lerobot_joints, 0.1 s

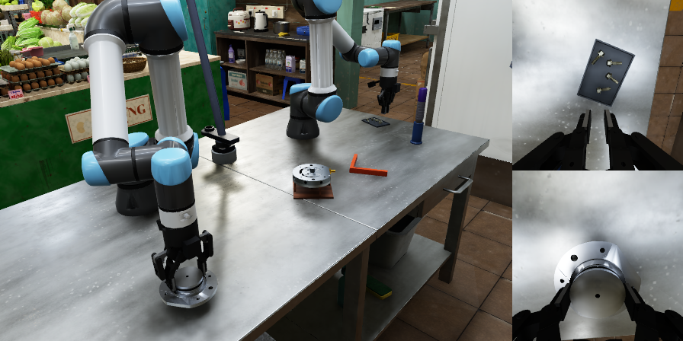R joints -33 14 120 133 90 -27, 537 -570 67, -1 0 -100, 11 99 0, 69. L joints -75 -4 135 132 90 -75, 287 739 86, 0 0 -100, 0 100 0, 19. Camera 1184 -959 673, -65 62 -43, 70 71 -4
{"right_j1.pos": -33.2, "right_j2.pos": 13.5, "right_j3.pos": 119.9, "right_j4.pos": 133.4, "right_j5.pos": 90.0, "right_j6.pos": -26.9, "right_grip.pos": 81, "left_j1.pos": -74.8, "left_j2.pos": -3.5, "left_j3.pos": 135.2, "left_j4.pos": 131.6, "left_j5.pos": 90.0, "left_j6.pos": -74.6, "left_grip.pos": 23}

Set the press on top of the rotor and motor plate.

{"right_j1.pos": -28.9, "right_j2.pos": 10.1, "right_j3.pos": 122.5, "right_j4.pos": 132.6, "right_j5.pos": 89.9, "right_j6.pos": -17.1, "right_grip.pos": 69, "left_j1.pos": -74.8, "left_j2.pos": -3.5, "left_j3.pos": 135.2, "left_j4.pos": 131.6, "left_j5.pos": 90.0, "left_j6.pos": -74.6, "left_grip.pos": 23}
